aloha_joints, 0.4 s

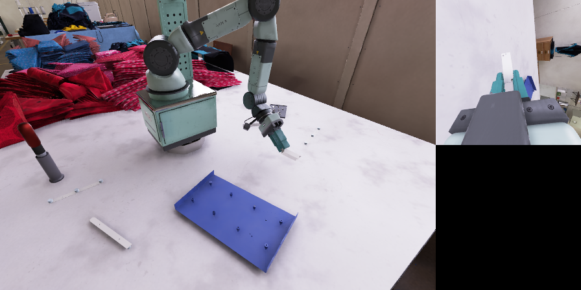R joints -63 62 -3 125 60 -57 -78, 355 251 71, 83 -5 -55, 55 -9 83, 22. Camera 772 -308 553, -69 44 -58, 56 83 -3
[-1.094, 1.078, -0.051, 2.183, 1.049, -0.999, -1.362, 0.23]

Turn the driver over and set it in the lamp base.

[-1.205, 1.103, -0.185, 2.221, 0.949, -0.966, -1.764, 0.19]
